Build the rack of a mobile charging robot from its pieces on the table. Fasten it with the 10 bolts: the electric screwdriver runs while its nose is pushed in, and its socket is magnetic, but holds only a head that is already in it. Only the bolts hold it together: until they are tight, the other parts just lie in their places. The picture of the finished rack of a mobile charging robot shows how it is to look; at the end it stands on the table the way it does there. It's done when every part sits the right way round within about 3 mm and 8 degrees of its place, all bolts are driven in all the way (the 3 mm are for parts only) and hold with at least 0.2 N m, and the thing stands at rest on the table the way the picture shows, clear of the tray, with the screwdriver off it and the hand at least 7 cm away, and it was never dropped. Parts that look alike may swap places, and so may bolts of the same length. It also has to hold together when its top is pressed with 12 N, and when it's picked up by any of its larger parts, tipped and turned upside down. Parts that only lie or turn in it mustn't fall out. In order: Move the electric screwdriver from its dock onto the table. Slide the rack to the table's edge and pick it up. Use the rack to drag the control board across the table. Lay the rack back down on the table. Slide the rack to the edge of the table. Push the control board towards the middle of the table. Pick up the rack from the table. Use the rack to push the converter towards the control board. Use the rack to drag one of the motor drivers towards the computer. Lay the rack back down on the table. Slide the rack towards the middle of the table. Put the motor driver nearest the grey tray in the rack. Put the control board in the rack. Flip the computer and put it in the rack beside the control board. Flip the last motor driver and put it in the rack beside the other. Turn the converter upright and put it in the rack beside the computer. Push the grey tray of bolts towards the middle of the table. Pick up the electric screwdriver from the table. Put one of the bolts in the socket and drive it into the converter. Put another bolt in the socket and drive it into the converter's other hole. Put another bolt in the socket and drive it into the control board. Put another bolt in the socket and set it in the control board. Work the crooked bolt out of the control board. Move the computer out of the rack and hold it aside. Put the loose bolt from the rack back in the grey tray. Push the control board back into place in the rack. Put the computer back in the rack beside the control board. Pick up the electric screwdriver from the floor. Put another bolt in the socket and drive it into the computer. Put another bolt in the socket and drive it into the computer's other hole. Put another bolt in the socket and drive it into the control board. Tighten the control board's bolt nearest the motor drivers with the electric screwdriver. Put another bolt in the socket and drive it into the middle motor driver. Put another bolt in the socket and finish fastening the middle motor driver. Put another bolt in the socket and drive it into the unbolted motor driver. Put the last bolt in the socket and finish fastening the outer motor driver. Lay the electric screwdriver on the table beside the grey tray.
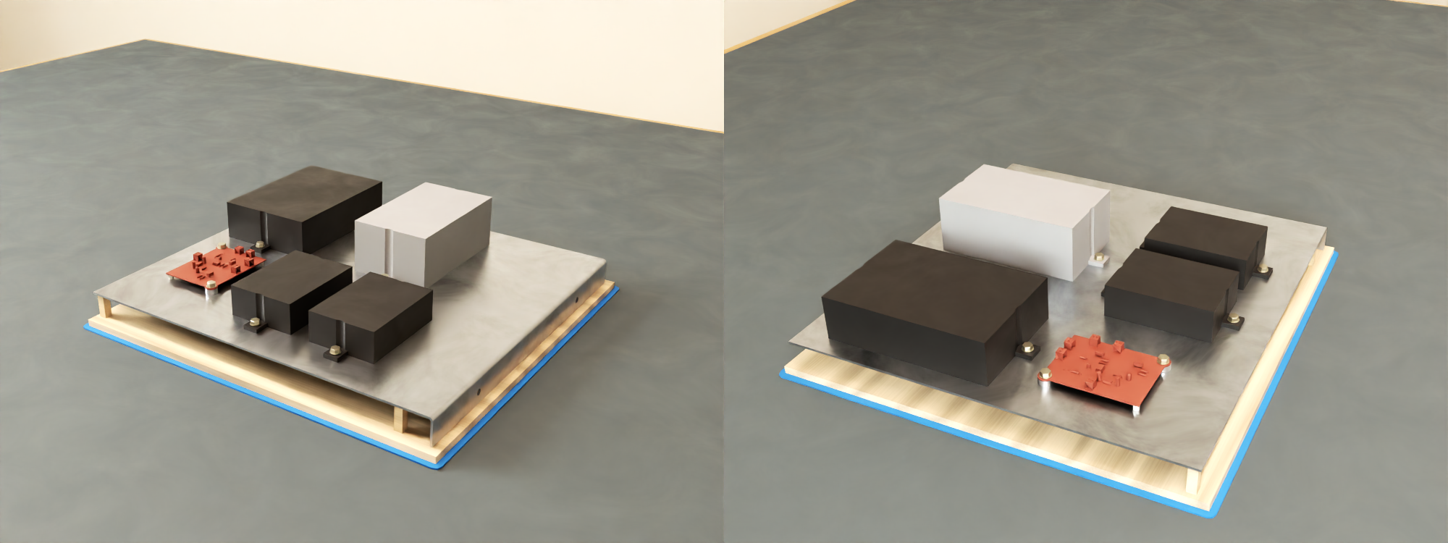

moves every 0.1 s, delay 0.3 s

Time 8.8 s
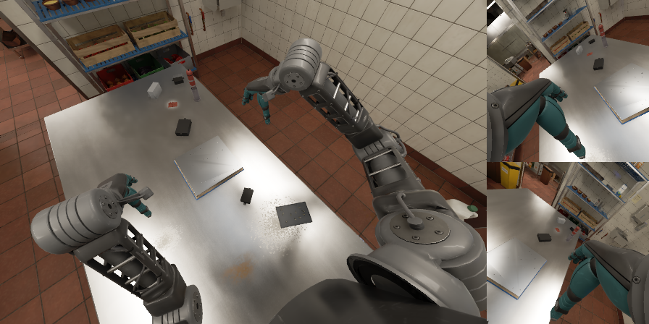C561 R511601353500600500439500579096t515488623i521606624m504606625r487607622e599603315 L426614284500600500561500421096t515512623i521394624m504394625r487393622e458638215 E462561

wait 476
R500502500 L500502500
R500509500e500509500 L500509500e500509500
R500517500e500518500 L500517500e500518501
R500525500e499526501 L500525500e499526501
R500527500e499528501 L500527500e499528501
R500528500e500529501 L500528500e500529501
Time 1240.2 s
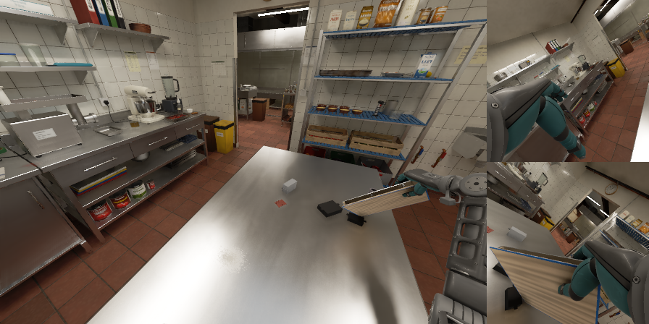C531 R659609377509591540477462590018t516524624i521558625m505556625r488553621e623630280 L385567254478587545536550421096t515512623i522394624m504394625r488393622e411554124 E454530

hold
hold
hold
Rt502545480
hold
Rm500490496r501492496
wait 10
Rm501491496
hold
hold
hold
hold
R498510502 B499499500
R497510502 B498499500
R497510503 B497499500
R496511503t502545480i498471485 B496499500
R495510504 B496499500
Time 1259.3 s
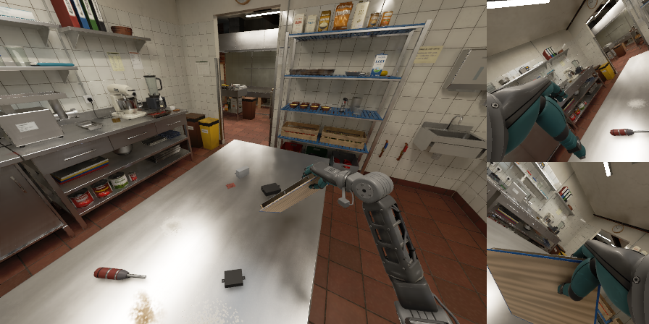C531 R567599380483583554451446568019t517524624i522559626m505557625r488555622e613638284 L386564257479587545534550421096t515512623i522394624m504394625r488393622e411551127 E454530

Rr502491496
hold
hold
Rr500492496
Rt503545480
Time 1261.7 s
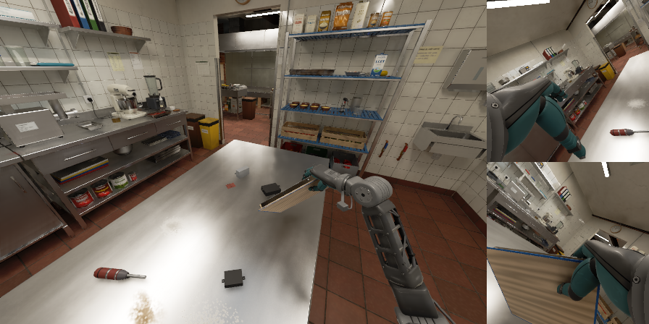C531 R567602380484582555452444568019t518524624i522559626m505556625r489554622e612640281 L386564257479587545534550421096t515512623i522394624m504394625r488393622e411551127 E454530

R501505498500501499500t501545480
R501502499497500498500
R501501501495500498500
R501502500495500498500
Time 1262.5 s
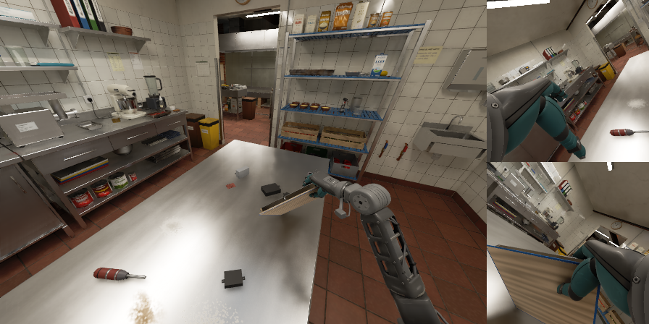C531 R569608378488584553453448571018t518524624i522558626m505556624r489553621e611642276 L386564257479587545534550421096t515512623i522394624m504394625r488393622e411551127 E454530

hold
hold
hold
hold
hold
hold
hold
hold
hold
hold
hold
hold
hold
hold
hold
Rt500545479
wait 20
Rr500494497
hold
Rr501493497
hold
hold
Rr500494497
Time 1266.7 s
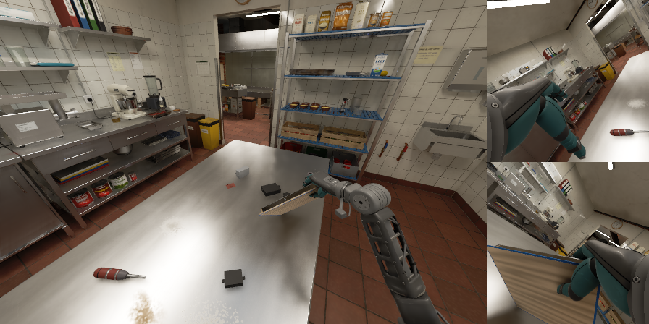C531 R569608378488584553453448571018t518524624i522558626m505556624r489553621e611642276 L386564257479587545534550421096t515512623i522394624m504394625r488393622e411551127 E454530

hold
hold
Rr501493497
Rt500545480m500487493
hold
hold
Rr500494497
hold
hold
Rr501493497
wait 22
Rr501494497
Rt499545480
hold
hold
Rr500495497
hold
Re512492498
Re523483495
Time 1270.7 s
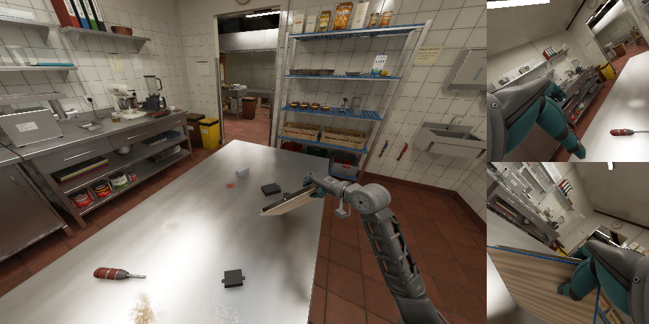C531 R569608378488584553453448571018t517524624i522558626m505556624r489553621e611642276 L386564257479587545534550421096t515512623i522394624m504394625r488393622e411551127 E454530

Re528478493
Re526477493
Re525476494
Re523476494
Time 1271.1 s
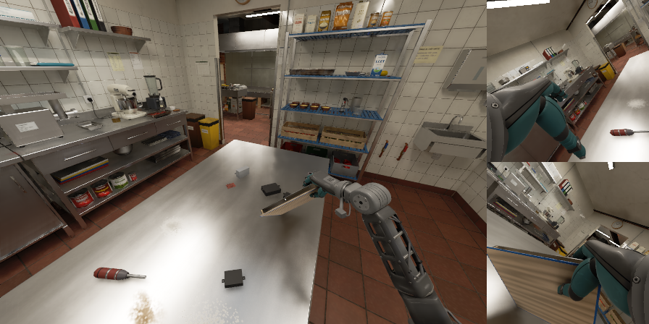C531 R569607378488584553453448571018t517523624i522558625m505556625r488554621e616639275 L386564257479587545534550421096t515512623i522394624m504394625r488393622e411551127 E454530

Rt501545480e526471494
Re524470495
Re519474496
R500501500e518474492
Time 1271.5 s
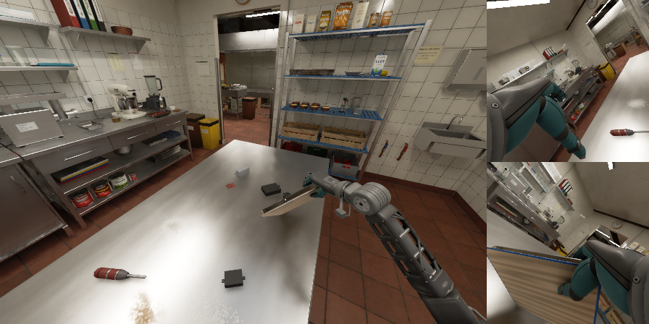C531 R568608378488584553453448571018t516523624i522558625m505556625r488554621e626631272 L386564257479587545534550421096t515512623i522394624m504394625r488393622e411551127 E454530

R504506492503500501500
R508511485507500503500t501546479
R509515479508499504500e498516458
R509517478509499503500
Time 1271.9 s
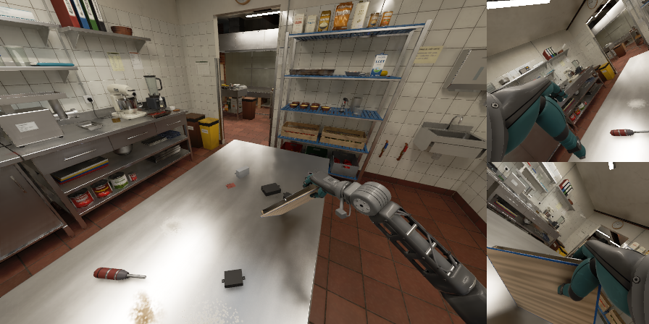C531 R569608377488584553453448571018t517523624i522558625m505556625r488554621e634619270 L386563257479587545534550421096t515512623i522394624m504394625r488393622e411551127 E454530

R510517480509499503500r501495498
R509517481509499503500t502546479
R507518481509499503500e488509457
R507519482509499503500m499488493r500496498
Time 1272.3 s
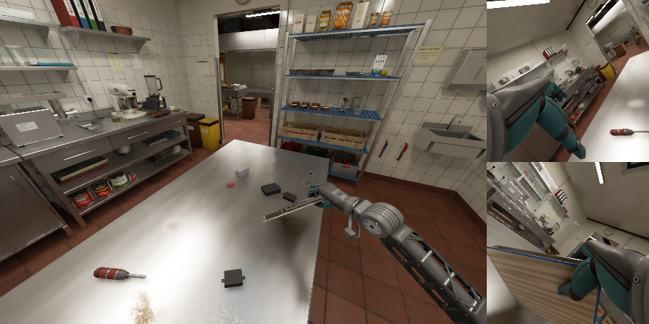C531 R572613369484576563454438564018t517523624i522558625m505556624r488554620e634624254 L386564257479587545534550421096t515512623i522394624m504394625r488393622e411551127 E454530

R507520483509499504500i497475488
R507520483509500503500m500489494
R507520485509501503500m502491496
R507519487509501503500m502492496r501496498
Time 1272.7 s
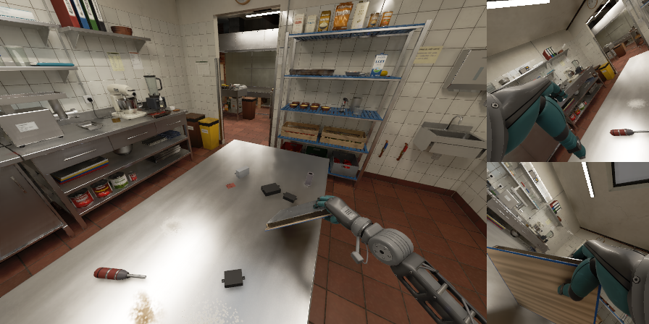C530 R574619360480567572457428555018t516523624i522558625m503556624r489554620e628627234 L384563257479587545534550420096t515512623i522394624m504394625r488393622e408551127 E454530

R507518488508500503500m501491495e508478487
R505518489507499503500m501489494e496498487
R502518488507499503500r500496499
R502521487508499503500m501490495e487509486
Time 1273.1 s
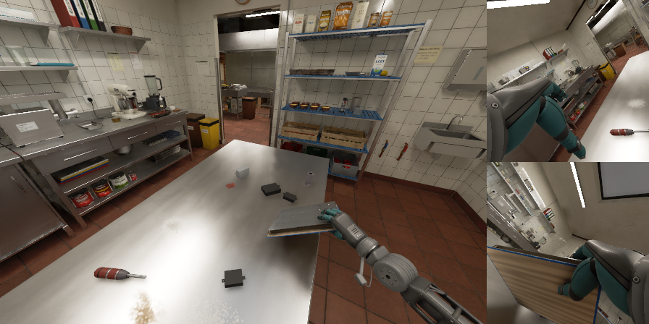C531 R578627354478556580460420545018t516523624i522558625m504556624r489554620e634616224 L386564257479587545534550421096t515512623i522394624m504394625r488393622e411551127 E454530

R504523488509500504500m501489495
R505525488509500504500t503546479r500495498
R504525489509501504500
R503524490509501504500m500489494
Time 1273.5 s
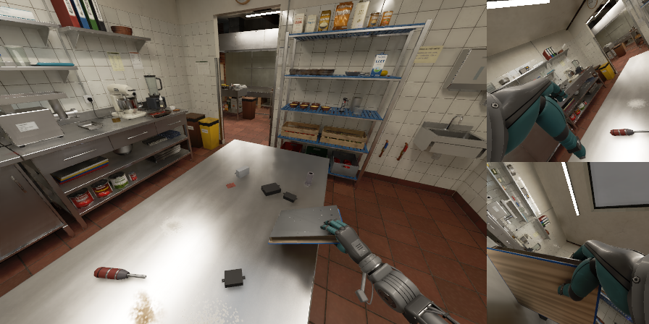C531 R580634349475546585463414536018t516523624i522557625m504556624r489554621e631616218 L386563257479587545534550421096t515512623i522394624m504394625r488393622e411551127 E454530

R503525491508501504500
R503525492508500504500r501495498
R503525492509500504500m501491496e495511506
R502525493509501504500
